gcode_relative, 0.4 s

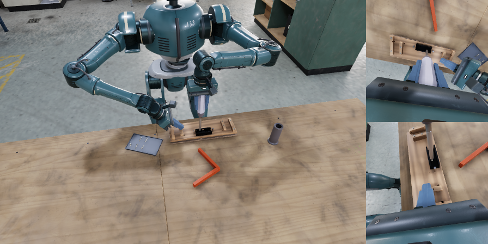R 397 -36 54, 1 68 -74, 100 0 1, 0. L 425 50 188, 0 0 -100, 0 -100 0, 29. Base. Camera 1138 -128 819, -70 10 -70, 16 99 -2

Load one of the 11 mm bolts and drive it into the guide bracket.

T2 G91 G1 X0.4 Y-0.5 Z-5.4 A0.0 B0.0 C0.0 S0.3
